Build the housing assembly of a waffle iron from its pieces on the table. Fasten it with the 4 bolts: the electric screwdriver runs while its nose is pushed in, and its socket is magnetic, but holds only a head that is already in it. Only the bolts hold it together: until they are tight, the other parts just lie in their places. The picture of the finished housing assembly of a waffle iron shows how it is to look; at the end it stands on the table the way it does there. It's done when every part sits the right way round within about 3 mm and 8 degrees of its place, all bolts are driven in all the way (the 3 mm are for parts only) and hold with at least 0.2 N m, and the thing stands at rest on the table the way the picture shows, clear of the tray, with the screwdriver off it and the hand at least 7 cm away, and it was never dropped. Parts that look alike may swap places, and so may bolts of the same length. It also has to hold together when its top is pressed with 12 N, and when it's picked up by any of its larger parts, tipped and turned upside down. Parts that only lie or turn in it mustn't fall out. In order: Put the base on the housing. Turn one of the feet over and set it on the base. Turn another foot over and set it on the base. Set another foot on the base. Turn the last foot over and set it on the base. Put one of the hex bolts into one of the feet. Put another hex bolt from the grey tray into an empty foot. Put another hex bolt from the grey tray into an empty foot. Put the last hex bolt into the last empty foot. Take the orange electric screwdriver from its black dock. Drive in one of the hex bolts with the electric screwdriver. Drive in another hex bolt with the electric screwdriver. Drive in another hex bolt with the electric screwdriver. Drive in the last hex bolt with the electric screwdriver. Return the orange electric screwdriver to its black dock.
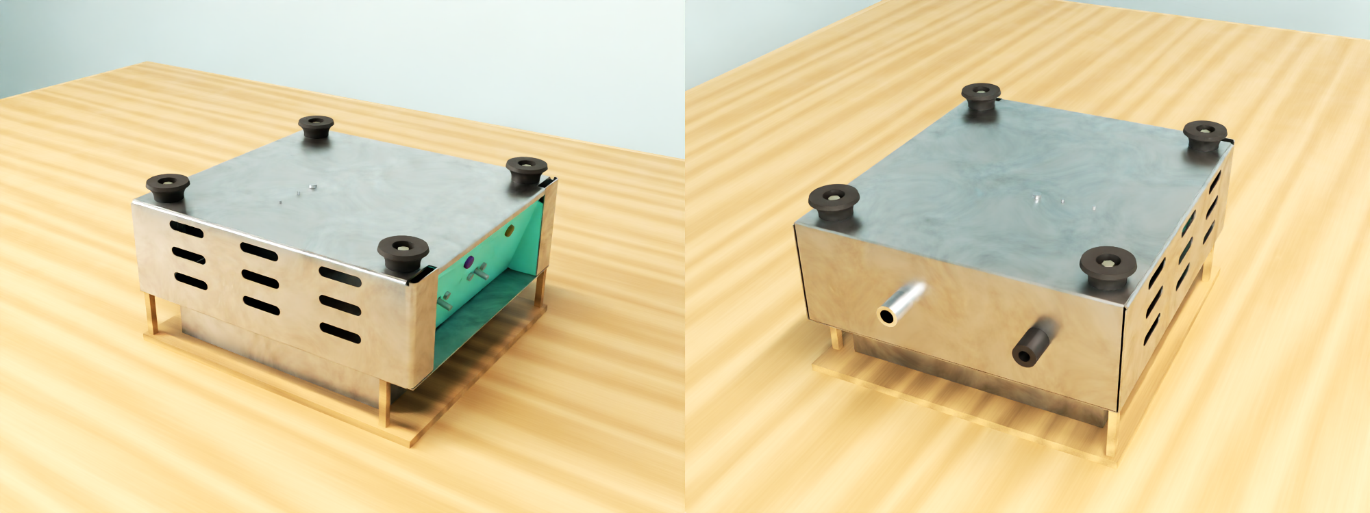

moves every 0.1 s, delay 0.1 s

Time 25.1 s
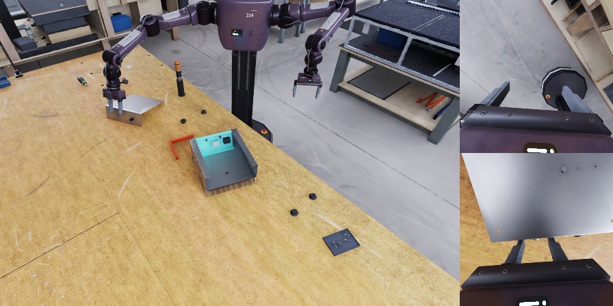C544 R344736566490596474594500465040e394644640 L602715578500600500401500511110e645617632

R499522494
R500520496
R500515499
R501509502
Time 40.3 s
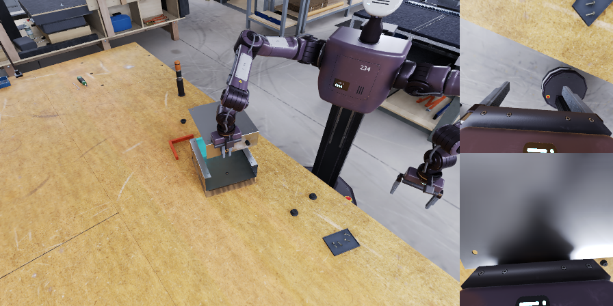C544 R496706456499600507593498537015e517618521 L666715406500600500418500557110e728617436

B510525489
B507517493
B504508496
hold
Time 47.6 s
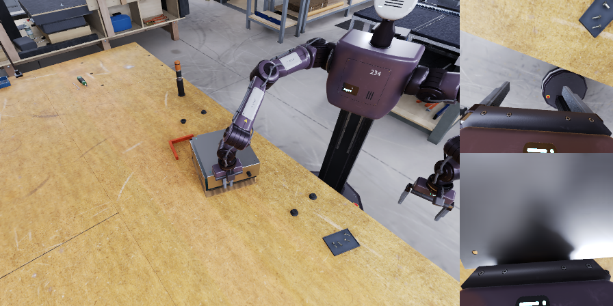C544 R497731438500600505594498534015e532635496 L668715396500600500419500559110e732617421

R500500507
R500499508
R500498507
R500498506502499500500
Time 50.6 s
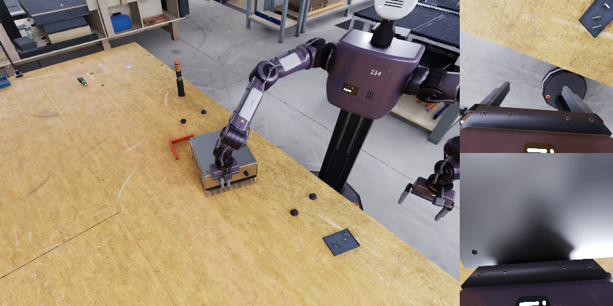C544 R494733439501600504594498534015e532637496 L668715396500600500419500559110e732617421

R503500505
R503501504
R503501503501500500500
hold
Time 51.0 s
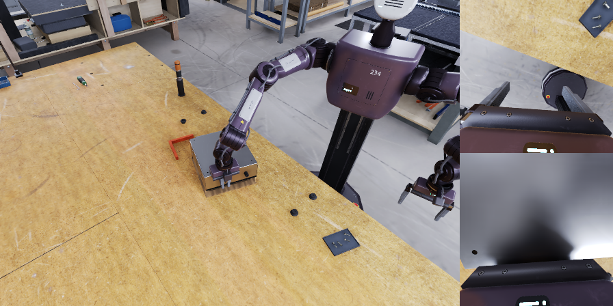C544 R495734439502600503594497534015e532637496 L668715396500600500419500559110e732617421

R503498503
R503497503
hold
hold
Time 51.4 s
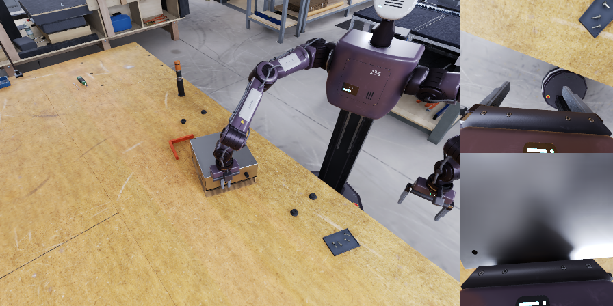C544 R495734439502600503594497534015e532637497 L668715396500600500419500559110e732617421

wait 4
R502498504
hold
hold
R502498504
R502499504501500500500
R502500504501500499500
R502501505501500499500
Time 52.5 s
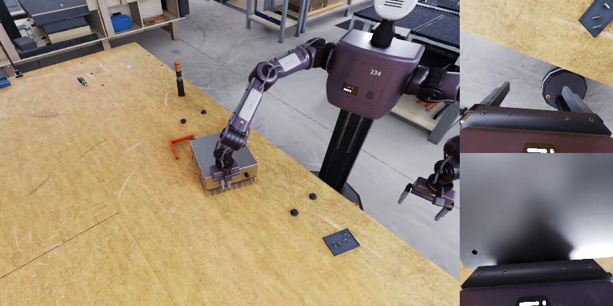C544 R495735439502600502594498534015e532638496 L668715396500600500419500559110e732617421

R502501504
R500500503
R499499503499500499500
hold
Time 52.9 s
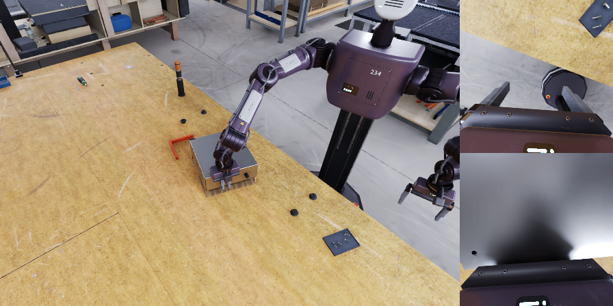C544 R495735439503600503594496534015e533639496 L668715396500600500419500559110e732617421

R500499504499500500500
R501499504
R502499504
R503499504
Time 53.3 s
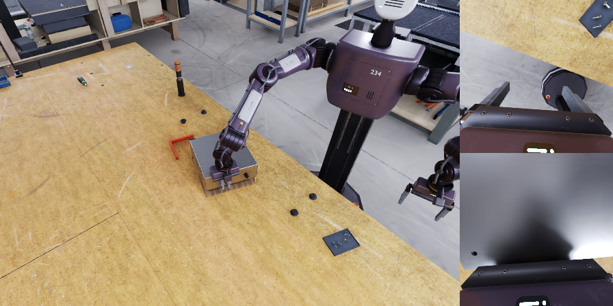C544 R495735439503600503594496534015e532638496 L668715396500600500419500559110e732617421

hold
R501499504
hold
R500501504498500500515
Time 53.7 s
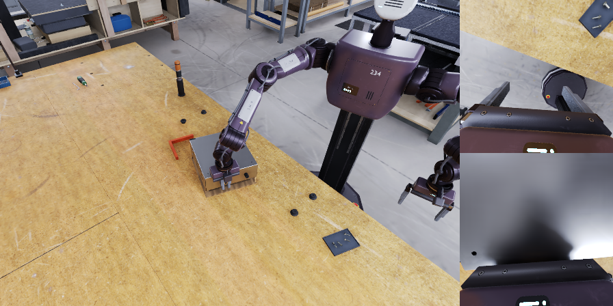C544 R495735439503600503594496534015e532638497 L668715396500600500419500559110e732617421

R500501504498500500512
hold
hold
hold
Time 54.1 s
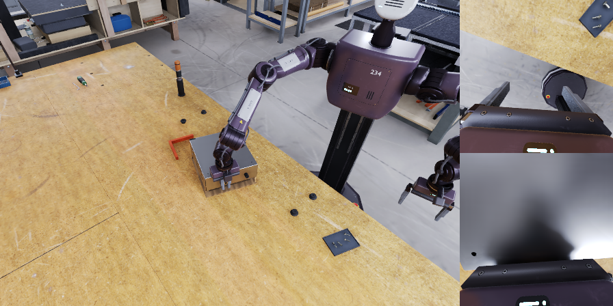C544 R495736439503600501594497534020e531638498 L668715396500600500419500559110e732617421

hold
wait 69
R501499504
R501494504
R501486503
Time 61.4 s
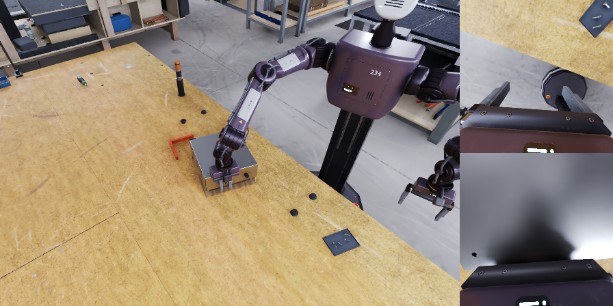C544 R495735439503600501594497534027e531638498 L668715396500600500419500559110e732617421

R502476500
R503468498499500501500
R504462497497500502500e494474512
R507460499494500504500 Le496497499
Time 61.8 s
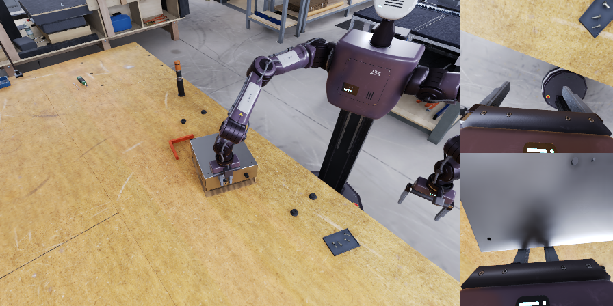C544 R495724438501600500594499534027e528629502 L668715396500600500419500559110e732618421

R510460503490500508500e481478543
R513461506486500510500
R517466512484500511500
R522469515483500512500
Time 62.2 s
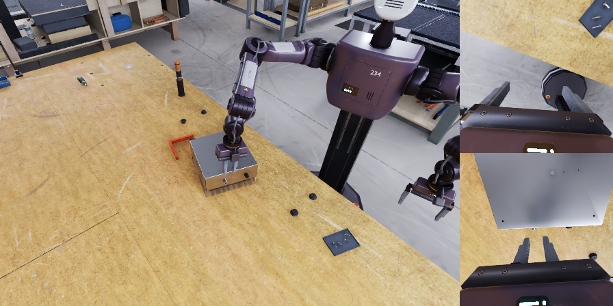C544 R500707439488598482593517533027e520620526 L668715396500600500419500559110e732617421

R529475518485500511500
R535483521489499508500
R537492524494499504500
R537498526499500501500
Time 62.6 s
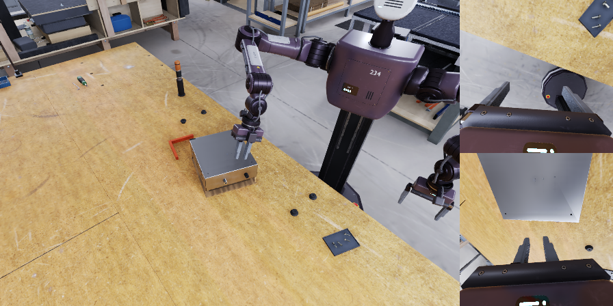C544 R513697448474589463589537527027e518621546 L668715396500600500419500559110e732616421

R537507528505500497500e501497505
R538515529509500494500
R536522527514500491500
R533527526517500488500
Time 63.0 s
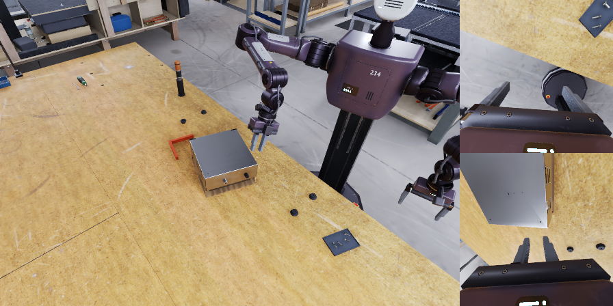C544 R530701460479593471591530530027e518621545 L668715396500600500419500559110e732617421

R527528522518500487500e500500475
R520525518517500488500
R513518512512500491500
R508513508508500494500
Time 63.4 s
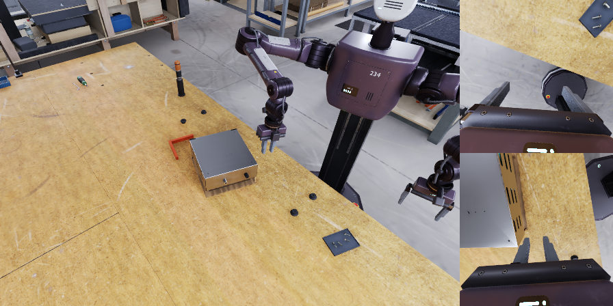C544 R540712468496600495594505534027e518622536 L668715396500600500419500559110e732617421

R503507505
hold
hold
hold
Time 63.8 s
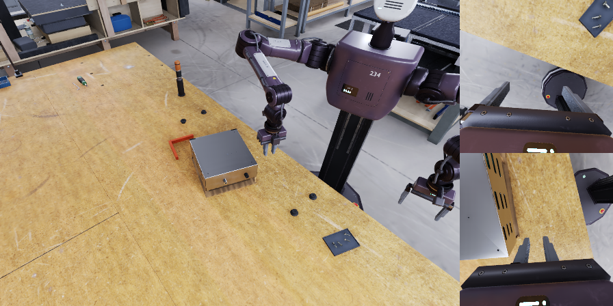C544 R542715469500600500594500534027e518623535 L668715396500600500419500559110e732617421

hold
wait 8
L501499501500499501500
Le501498501
L502498502500499502500
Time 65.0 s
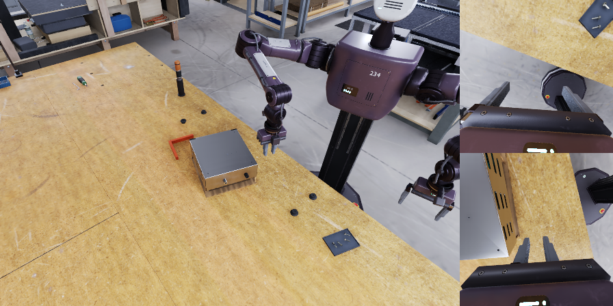C544 R542715469500600500594500534027e518623535 L668715396499600500419499558110e732618422

L502498503501498502500e503500502
L501499502501498502500
L501499502501498502500e503500502
L500499503501498503500e505503504
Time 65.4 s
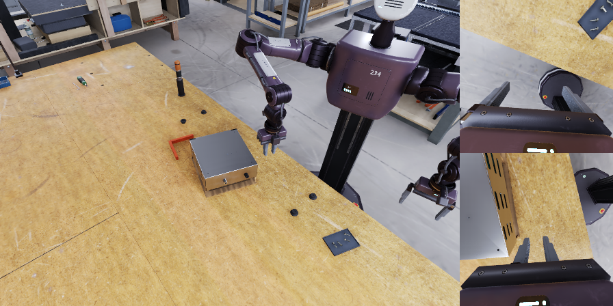C544 R542715469500600500594500534027e518622534 L669715396496600502417495556110e735619423

L499498504501498504500e506504505
L498498505502497504500
L497499505502497505500e505507504
L496500506502498505500
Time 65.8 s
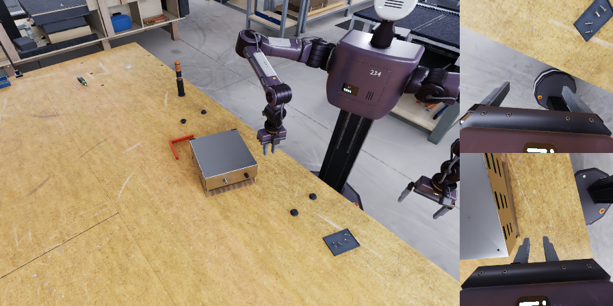C544 R542715469500600500594500534027e518622534 L667715398490599504416489553110e737622425

L493499507503499506500
L491499508503499506500e505514503
L488499509503500507500e505519502
Re500501498 L485499511503501507500
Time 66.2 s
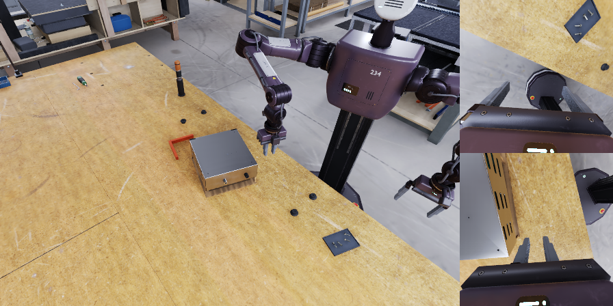C544 R542715469500600500594500534027e518621534 L662715401479597509417477550110e741627427

L483499511503501507500e501520500
L480499512504502508500
L477496512503503508500
L476496515503504508500e496523495
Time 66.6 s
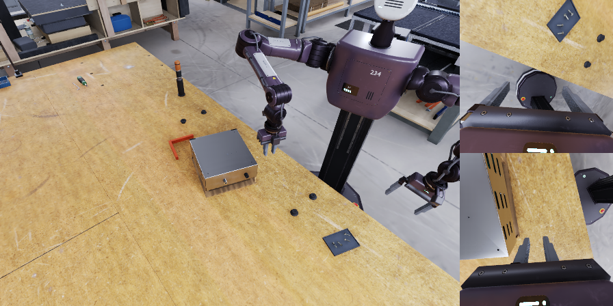C544 R542715469500600500594500534027e518622534 L653714405469594515422466552110e741634427

L474495515503505508500e494522493
L472494515503506508500e491520491
L469491517503508508500e488519489
L470490518503508507500e486515487
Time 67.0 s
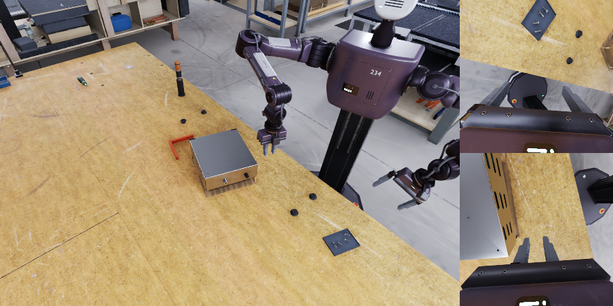C544 R542715469500600500594500534027e518622534 L642712411460589522430455556110e739641425

L472490518502509506500e485512486
L472489518501510506500e483510485
L473488519500510505500e481506485
L476488519499511504500e480502484
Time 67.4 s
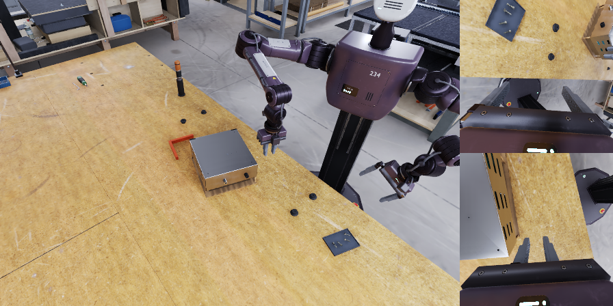C544 R542715469500600500594500534027e518622535 L628707420456584531445448565110e730646418

L479489518499512503500e479499484
L481489517498512502500e478497484
L483489516497511501500e478492485
L486490516497511501500e478489486
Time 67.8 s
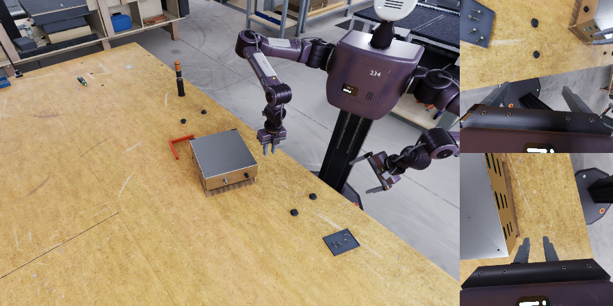C544 R542715469500600500594500534027e518623535 L619703427460584536459448575110e721644411

L490492514496511500500e478486487
L493493511495511498500e478483488
L496494508495511497500e479481489
L498494505494510497500e481479491
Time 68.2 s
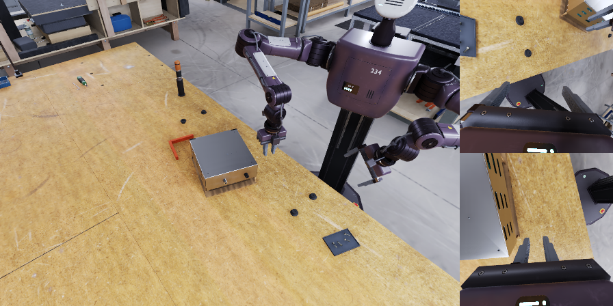C544 R542715469500600500594500534027e518623534 L615700432468587536472455585110e712636406

L500494503493508497500e482477494
R501499501500500500500e500498497 L502495501493507496500e483475495
L505497498493507495500e484475498
L506496495492506495500e486475500
